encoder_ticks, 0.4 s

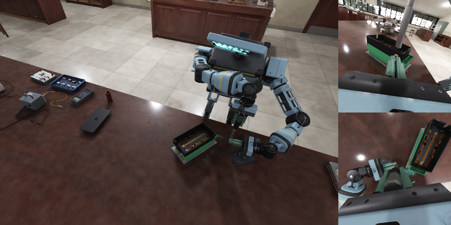R joints 134 -10 -81 55 -93 99 -114, 565 97 314, 21 0 -98, -2 -100 0, 29. L joints 83 42 -65 80 -29 57 -92, 561 107 144, 0 -99 -12, -100 0 0, 4. Torso joints 382. Base. Camera 1265 -17 1009, -65 -26 -72, -39 92 1
3572,1934,1125,2675,995,3172,754,29,2994,2530,1306,2957,1713,2693,1002,4,382,0,0,2048

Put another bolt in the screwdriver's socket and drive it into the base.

3553,1938,1115,2693,986,3156,767,19,2994,2531,1306,2958,1713,2693,1002,0,382,0,0,2048
